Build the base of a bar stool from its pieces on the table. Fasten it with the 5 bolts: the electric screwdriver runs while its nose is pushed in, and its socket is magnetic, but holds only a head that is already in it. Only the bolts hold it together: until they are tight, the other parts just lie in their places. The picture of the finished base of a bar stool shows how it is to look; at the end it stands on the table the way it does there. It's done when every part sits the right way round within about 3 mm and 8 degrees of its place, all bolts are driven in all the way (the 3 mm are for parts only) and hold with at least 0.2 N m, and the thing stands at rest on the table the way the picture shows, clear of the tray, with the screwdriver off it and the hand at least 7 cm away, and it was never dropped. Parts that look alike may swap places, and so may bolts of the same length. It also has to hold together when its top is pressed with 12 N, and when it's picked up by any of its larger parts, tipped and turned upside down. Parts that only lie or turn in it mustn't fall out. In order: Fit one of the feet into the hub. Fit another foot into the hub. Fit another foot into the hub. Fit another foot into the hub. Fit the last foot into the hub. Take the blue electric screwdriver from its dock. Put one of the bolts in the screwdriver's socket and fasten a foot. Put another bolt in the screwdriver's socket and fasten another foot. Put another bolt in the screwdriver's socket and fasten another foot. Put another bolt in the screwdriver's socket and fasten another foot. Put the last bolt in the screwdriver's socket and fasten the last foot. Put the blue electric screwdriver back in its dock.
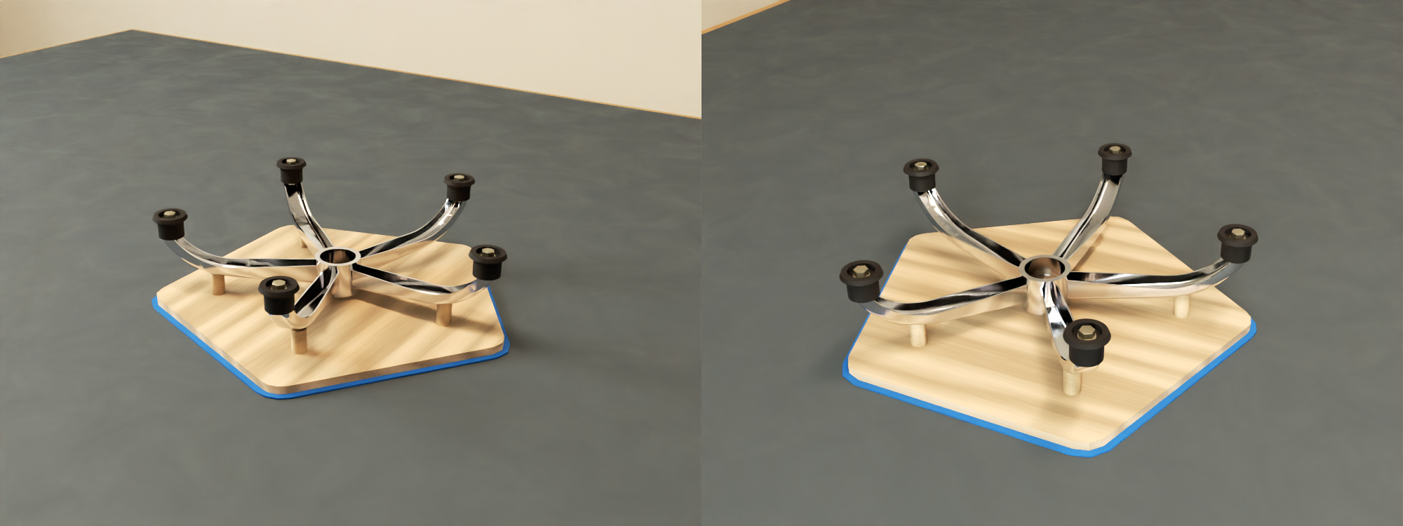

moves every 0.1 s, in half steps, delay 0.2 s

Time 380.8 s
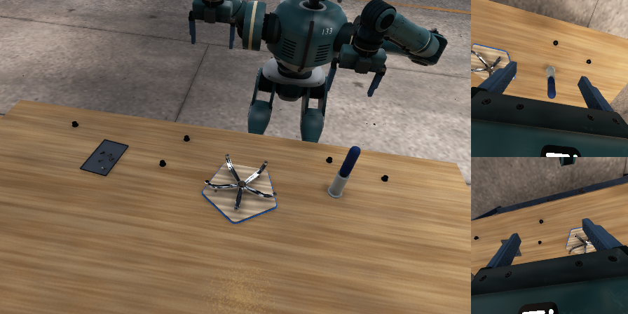C547 R486620481500600500599500485110e462583550 L587627436500600501599500485110e647606467

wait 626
B501497500
B503492500
B506487500
B508482500
B510477500
B511474500
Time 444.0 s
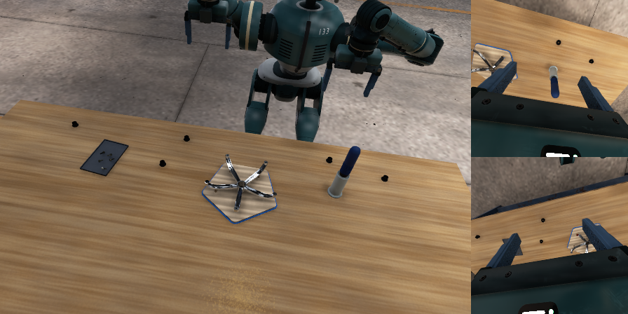C547 R482620480500600500599500485110e459583549 L583627435500600501599500485110e644606466

B512470500
B514467500
B515466499
B515465499
B515464500
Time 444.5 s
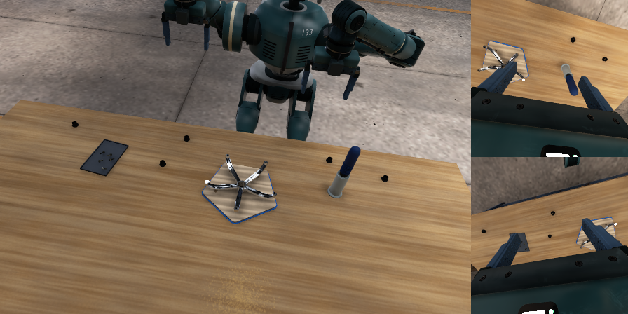C547 R465620475500600500599500485110e443583545 L566627431500600501599500485110e628606462

B515465500
B514467500
B513470500
B512472500
B511475500
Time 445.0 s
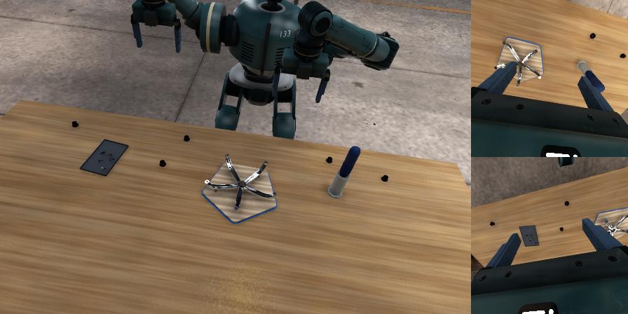C547 R444620470500600500599500485110e422583540 L546628426501600501599500485110e608606456

B509480500
B506484500
B504489500
B502495500
hold
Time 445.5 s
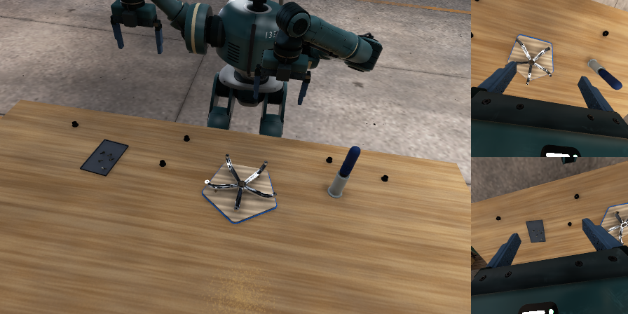C547 R432620467500600500599500485110e409583536 L533628422500600501599500485110e594606453

hold
hold
hold
hold
hold
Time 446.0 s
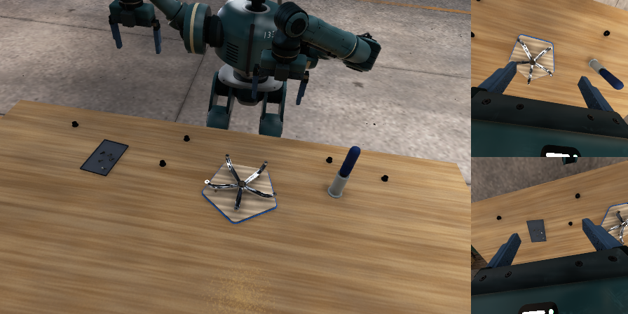C547 R432620467500600500599500485110e408583536 L533627422500600501599500485110e593606452

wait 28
R505506504499500493500
R511514510498500486460
R519526520499504473460
R529536527499508460460
R534550536500512449460
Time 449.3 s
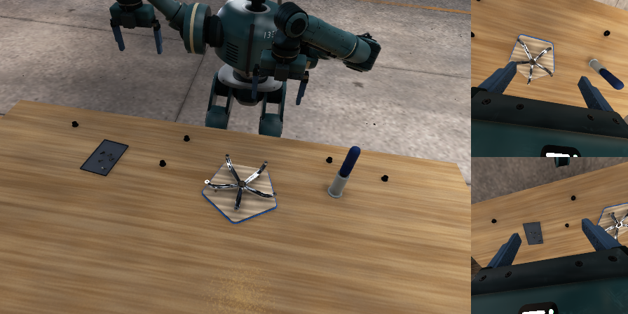C547 R433622468508600499599492485104e406585537 L533627422500600501599500485110e593606452

R536558541501518443460
R536554535503522446465
R534546527506524454500
R532542522510524460500
R533544514513528460500
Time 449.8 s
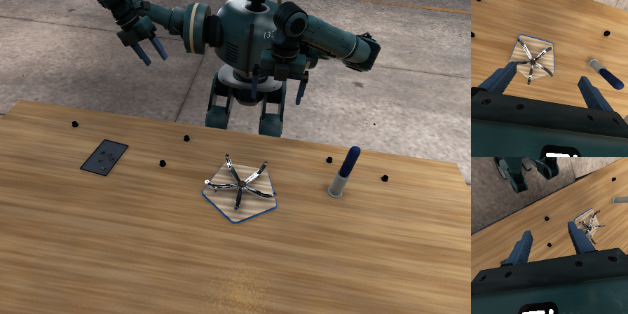C547 R443636478553585494580448470059e391613546 L533627422500600501599500485110e593606452

R531546508514534460500e512674493
R530550501516540461500
R533558491522548459500
R533562478528554460500
R529564467532558464500
